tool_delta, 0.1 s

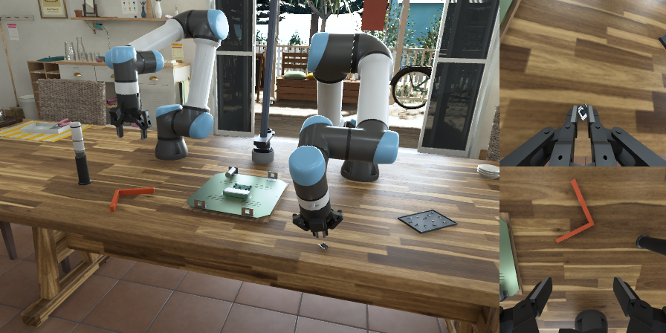R -413 377 1255, -1 100 0, -96 -1 26, 85. L 194 519 859, 25 86 45, 97 -20 -17, 13. Camera 1338, 0 37 93, 100 -1 0

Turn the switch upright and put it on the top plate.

R500500500500500500500 L497498501490503515500
